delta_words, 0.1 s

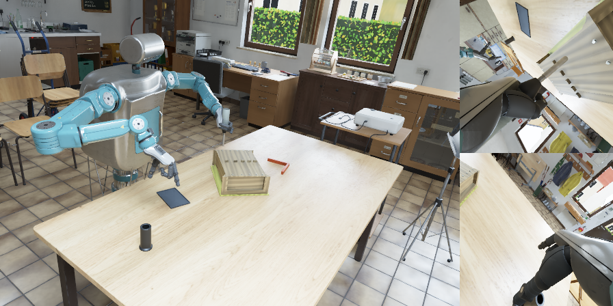R -185 624 1115, 0 100 0, 93 0 -36, 72, tips 15 -12 123, 15 105 124, 7 44 74. L 88 589 1642, 93 26 -26, 33 -26 91, 0, tips 36 -63 103, 20 -35 71, 5 -35 70. Base. Camera 841, 4 40 91, 100 -10 0

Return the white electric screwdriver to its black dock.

R right 0 tipaway 0t500500500i500500500m500500499 L left 3 up 3 near 51 ccw 3t499498499i502491485m500492486 B500500500
